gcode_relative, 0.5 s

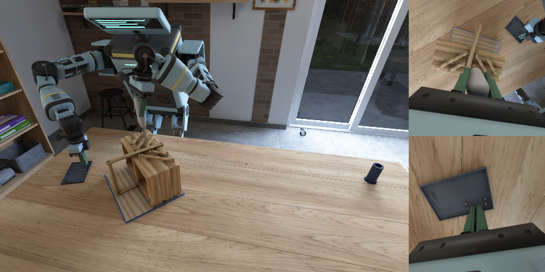R 532 -169 793, 0 0 -100, -94 -34 0, 2. L 529 164 1094, 19 -16 -97, -65 -76 0, 33. Base. Camera 1211 565 1468, -82 -18 -54, -21 98 0

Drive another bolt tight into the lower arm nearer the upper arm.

T1 G91 G1 X0.0 Y0.0 Z0.0 A0.0 B0.0 C0.0 S4.3
T2 G91 G1 X0.4 Y-1.4 Z3.0 A0.0 B0.0 C0.0 S0.2
